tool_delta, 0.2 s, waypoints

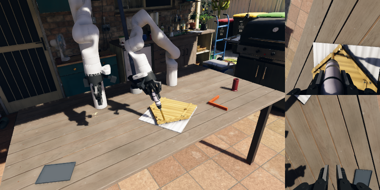R -239 391 731, 0 100 0, 16 0 -99, 14. L 41 460 861, 31 93 -19, -79 37 48, 32. Camera 641, -3 46 89, 100 7 0

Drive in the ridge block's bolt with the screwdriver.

R500500500500502499500 L500505498504500500468
